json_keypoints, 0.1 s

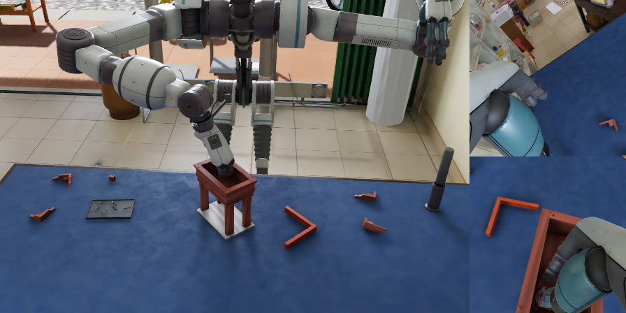R 625 -21 931, -41 3 -91, 82 45 -36, 0, tips 22 43 153, 25 71 155, 9 56 79. L 505 555 1299, -1 1 -100, -100 0 1, 119, tips 21 14 152, 30 -130 154, 6 -130 154. Base. Camera 1868 103 1803, -83 -6 -55, -7 100 0
{"right": {"points": [674.7, -24.5, 1040.1, 617.0, -25.7, 934.4, 633.3, -16.6, 927.3], "thumb": [22.4, 43.3, 153.4], "index": [24.8, 70.6, 155.1], "middle": [8.7, 56.0, 78.8]}, "left": {"points": [505.9, 554.1, 1419.3, 435.7, 554.8, 1299.7, 574.7, 555.4, 1298.9], "thumb": [21.4, 13.5, 151.9], "index": [29.9, -129.6, 153.6], "middle": [5.8, -130.1, 154.5]}, "base": [0.0, 0.0, 0.000]}

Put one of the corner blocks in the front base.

{"right": {"points": [671.6, -23.7, 1037.2, 614.0, -24.9, 931.4, 630.3, -15.8, 924.3], "thumb": [23.1, 52.5, 151.1], "index": [25.5, 61.4, 152.1], "middle": [8.7, 56.1, 78.8]}, "left": {"points": [506.0, 554.1, 1419.2, 435.8, 554.7, 1299.6, 574.8, 555.4, 1298.8]}, "base": [0.0, 0.1, 0.000]}
